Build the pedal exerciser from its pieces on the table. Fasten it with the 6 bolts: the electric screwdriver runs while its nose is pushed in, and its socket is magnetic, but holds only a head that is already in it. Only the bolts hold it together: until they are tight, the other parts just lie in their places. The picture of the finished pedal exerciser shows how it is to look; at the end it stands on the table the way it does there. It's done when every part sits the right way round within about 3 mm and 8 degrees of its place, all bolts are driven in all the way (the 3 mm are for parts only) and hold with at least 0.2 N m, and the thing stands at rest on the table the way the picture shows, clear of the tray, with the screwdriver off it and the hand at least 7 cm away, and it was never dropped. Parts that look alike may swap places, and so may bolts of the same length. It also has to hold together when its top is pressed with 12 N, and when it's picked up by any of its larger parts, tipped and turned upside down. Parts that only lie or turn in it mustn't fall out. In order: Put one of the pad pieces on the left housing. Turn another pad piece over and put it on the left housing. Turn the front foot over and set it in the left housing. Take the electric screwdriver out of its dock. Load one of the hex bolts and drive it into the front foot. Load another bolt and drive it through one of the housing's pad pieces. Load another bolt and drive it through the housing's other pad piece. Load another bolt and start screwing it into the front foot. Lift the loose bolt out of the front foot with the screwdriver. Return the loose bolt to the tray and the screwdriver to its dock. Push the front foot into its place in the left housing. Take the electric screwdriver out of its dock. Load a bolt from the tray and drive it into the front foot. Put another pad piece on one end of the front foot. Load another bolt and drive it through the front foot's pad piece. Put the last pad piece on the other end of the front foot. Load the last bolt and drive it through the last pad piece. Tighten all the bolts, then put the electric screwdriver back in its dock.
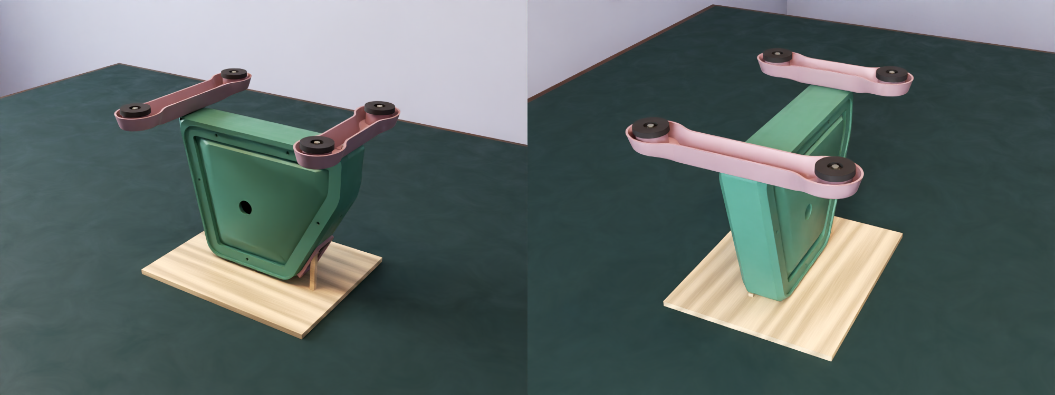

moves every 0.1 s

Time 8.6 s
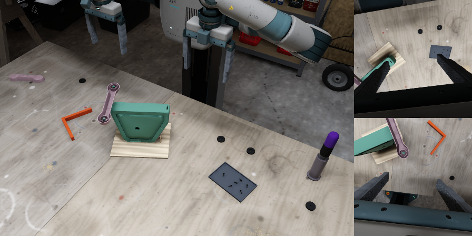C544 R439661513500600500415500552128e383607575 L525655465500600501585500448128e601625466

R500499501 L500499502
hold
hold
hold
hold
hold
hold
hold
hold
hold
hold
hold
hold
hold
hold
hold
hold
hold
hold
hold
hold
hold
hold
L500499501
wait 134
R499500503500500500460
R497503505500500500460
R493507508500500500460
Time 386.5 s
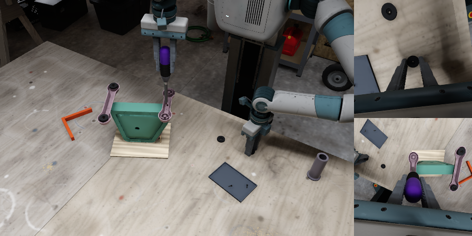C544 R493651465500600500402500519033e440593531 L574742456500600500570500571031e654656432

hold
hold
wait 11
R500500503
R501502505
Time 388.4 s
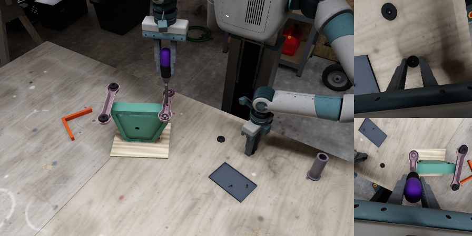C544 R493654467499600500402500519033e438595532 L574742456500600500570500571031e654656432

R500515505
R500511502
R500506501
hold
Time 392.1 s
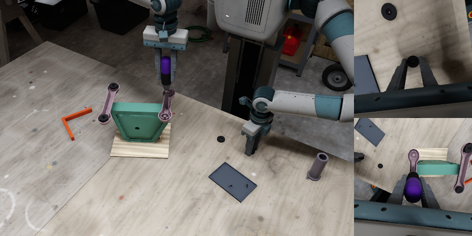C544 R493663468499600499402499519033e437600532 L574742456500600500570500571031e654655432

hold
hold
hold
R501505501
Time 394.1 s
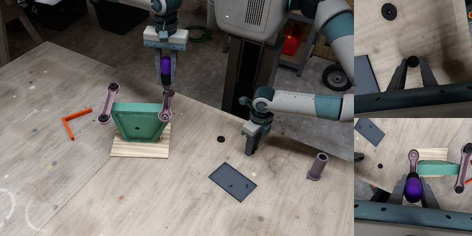C544 R493663468499600499402499519033e437607530 L574742456500600500570500571031e654656432

hold
hold
hold
R500506502
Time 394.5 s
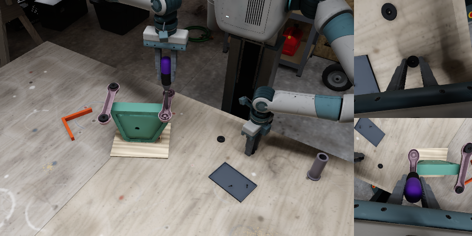C544 R493663468499600499402499519033e437607531 L574742456500600500570500571031e654656432

hold
hold
hold
R500505501
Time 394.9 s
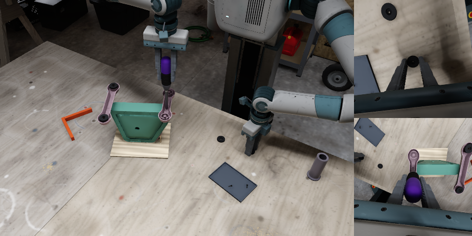C544 R493663468499600499402499519033e437607530 L574742456500600500570500571031e654656432

hold
hold
R500506502
hold
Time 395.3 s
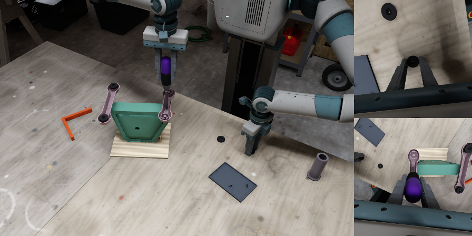C544 R493663468499600499402499519033e437607530 L574742456500600500570500571031e654656432

R500505502
hold
hold
hold
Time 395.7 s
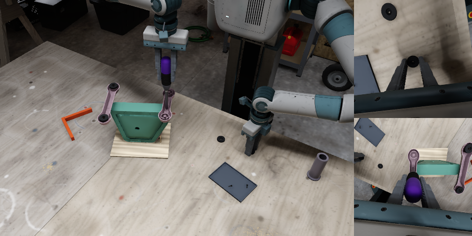C544 R493663468499600499402499519033e437607530 L574742456500600500570500571031e654656432

hold
R500506502
hold
hold
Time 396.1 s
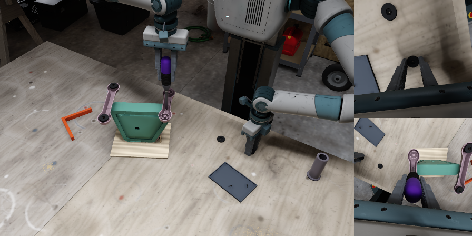C544 R493663468499600499402499519033e437607531 L574742456500600500570500571031e654656432

hold
hold
hold
hold
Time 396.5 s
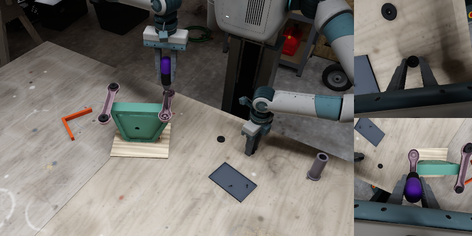C544 R493663468499600499402499519033e437607531 L574742456500600500570500571031e654656432

hold
hold
Re501535493
hold
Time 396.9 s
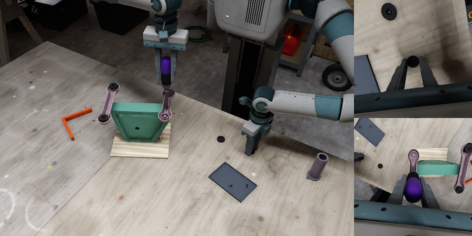C544 R493663468499600499402499519033e437608530 L574741456500600500570500571031e654656432

hold
hold
hold
hold
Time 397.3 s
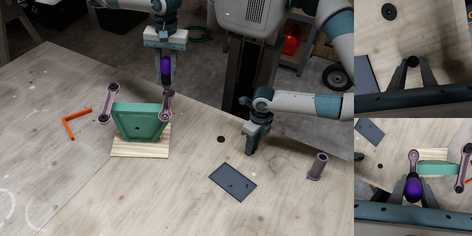C544 R493663468499600499402499519033e437614529 L574742457500600500570500571031e653655433

R500505501
hold
hold
hold
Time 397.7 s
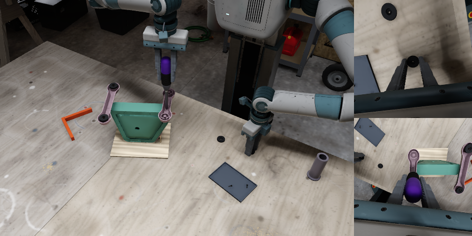C544 R493663468499600500402499519033e437614529 L574742456500600500570500571031e653655433

hold
hold
hold
hold
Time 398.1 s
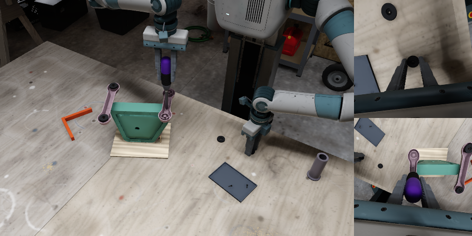C544 R493663468499600499402499519033e437614529 L574742456500600500570500571031e653655433

hold
hold
hold
hold
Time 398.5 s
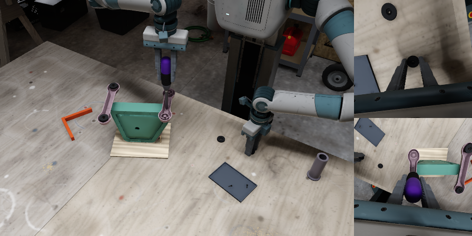C544 R493663468499600500402499519033e437614529 L574742456500600500570500571031e653655433

hold
hold
Re500512499
hold
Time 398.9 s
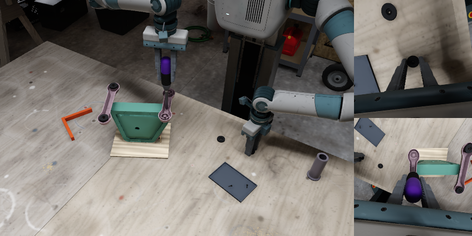C544 R493663468499600500402499519033e437615529 L574742456500600500570500571031e653655433

hold
hold
hold
hold
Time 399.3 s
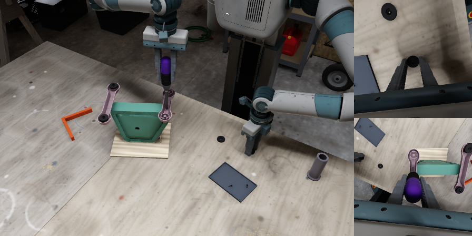C544 R493663468499600499402499519033e437616528 L574742456500600500570500571031e653654433

hold
hold
hold
hold
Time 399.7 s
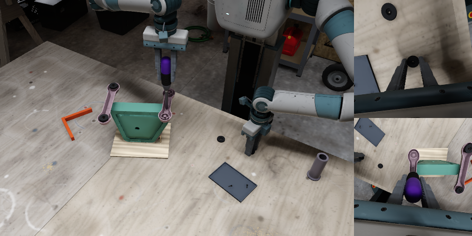C544 R493663468499600500402499519033e437616528 L574742456500600500570500571031e653654433

hold
hold
hold
hold
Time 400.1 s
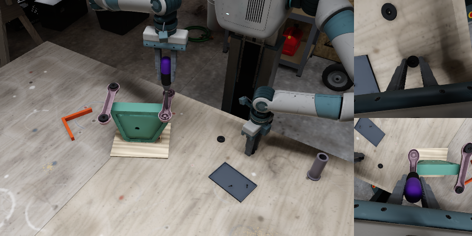C544 R493663468499600499402499519033e437616528 L574742456500600500570500571031e653654433

hold
hold
hold
hold
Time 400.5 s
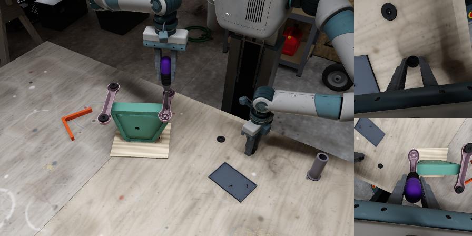C544 R493663468499600500402499519033e437616528 L574742456500600500570500571031e653654433

hold
hold
hold
hold
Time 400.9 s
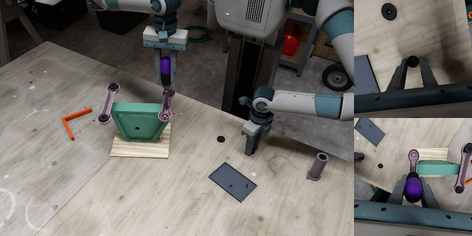C544 R493663468499600500402499519033e437616528 L574742456500600500570500571031e653654433

hold
hold
hold
hold
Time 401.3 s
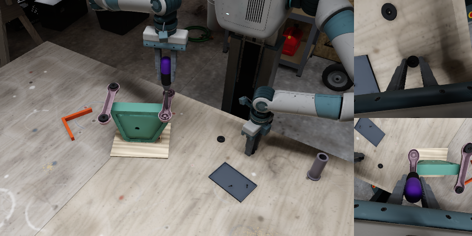C544 R493663468499600499402499519033e437616528 L574742456500600500570500571031e653654433

hold
hold
hold
hold
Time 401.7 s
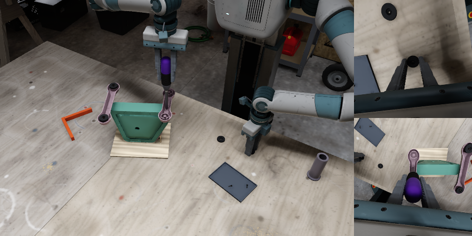C544 R493663468499600500402499519033e437616528 L574742456500600500570500571031e653654433

hold
hold
hold
hold
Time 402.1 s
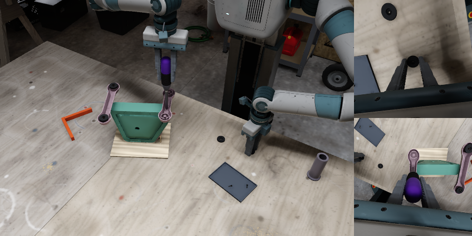C544 R493663468499600500402499519033e437616528 L574742456500600500570500571031e653654433

hold
hold
hold
hold
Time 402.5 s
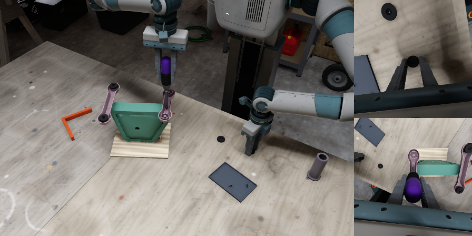C544 R493663468499600499402499519033e437616528 L574742456500600500570500571031e653654433

hold
hold
hold
hold
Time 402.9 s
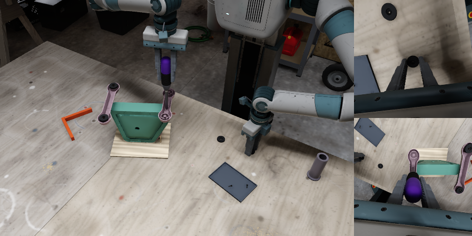C544 R493663468499600500402499519033e437616528 L574742456500600500570500571031e653654433

hold
hold
hold
hold
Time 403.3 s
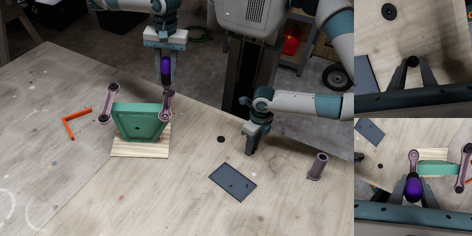C544 R493663468499600499402499519033e437616528 L574742456500600500570500571031e653654433

hold
hold
hold
hold
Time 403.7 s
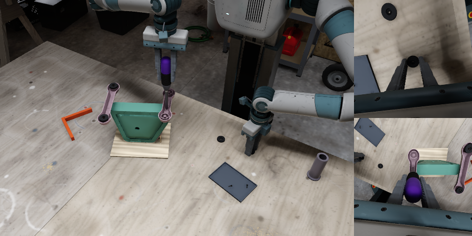C544 R493663468499600499402499519033e437616528 L574742456500600500570500571031e653654433

hold
hold
hold
hold
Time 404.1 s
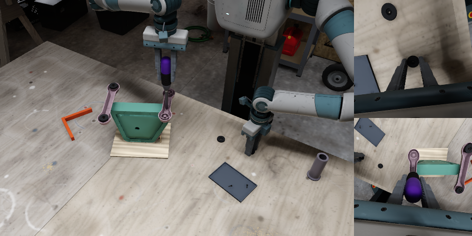C544 R493663468499600500402499519033e437616528 L574742456500600500570500571031e653654433

hold
hold
hold
hold
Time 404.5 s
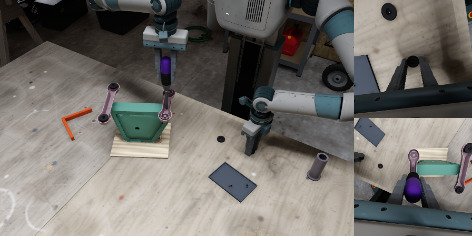C544 R493663468499600499402499519033e437616528 L574742456500600500570500571031e653654433

hold
hold
hold
hold
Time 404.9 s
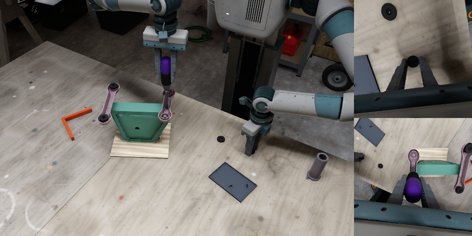C544 R493663468499600500402499519033e437616528 L574742456500600500570500571031e653654433

hold
hold
hold
hold
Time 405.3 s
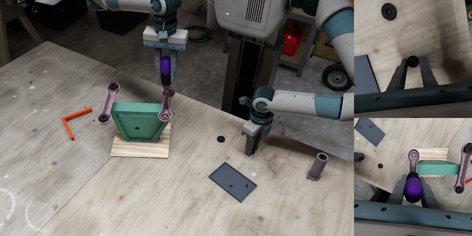C544 R493663468499600499402499519033e437616528 L574742456500600500570500571031e653654433

hold
hold
hold
hold
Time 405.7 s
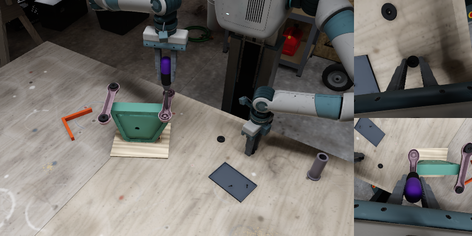C544 R493663468499600499402499519033e437616528 L574742456500600500570500571031e653654433

hold
hold
hold
hold
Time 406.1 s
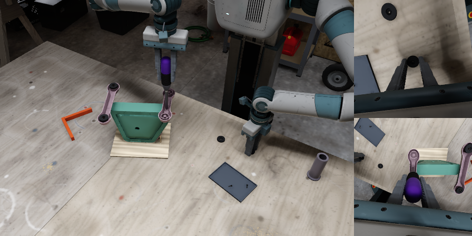C544 R493663468499600499402499519033e437616528 L574742456500600500570500571031e653654433

hold
hold
hold
hold
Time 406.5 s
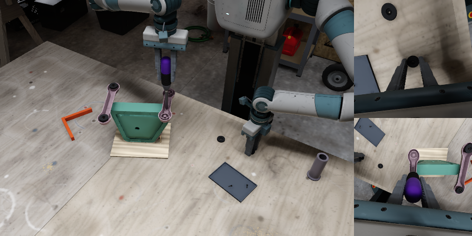C544 R493663468499600499402499519033e437616528 L574742456500600500570500571031e653654433

hold
hold
hold
hold
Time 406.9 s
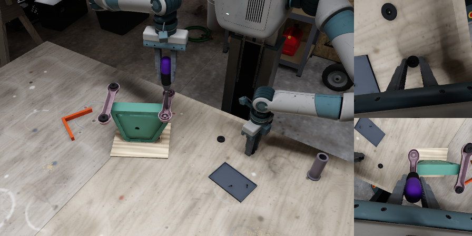C544 R493663468499600500402499519033e437616528 L574742456500600500570500571031e653654433

hold
hold
hold
hold
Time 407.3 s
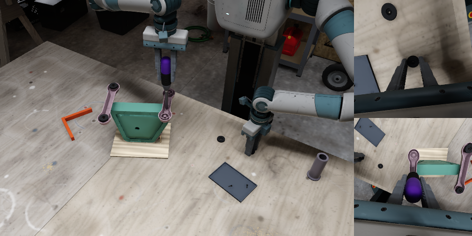C544 R493663468499600499402499519033e437616528 L574742456500600500570500571031e653654433

hold
R501505502
hold
R501503503
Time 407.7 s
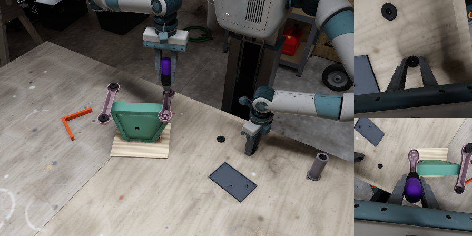C544 R493663468499600500402499519033e437616528 L574742456500600500570500571031e653654433

R501504503
R501504503
hold
R501505502
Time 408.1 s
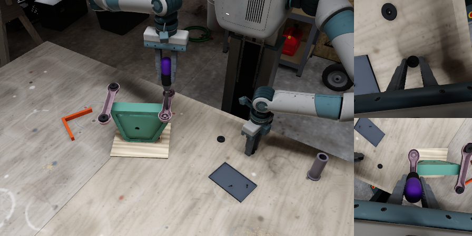C544 R493663468499600499402499519033e437616528 L574742456500600500570500571031e653654433

hold
hold
hold
hold
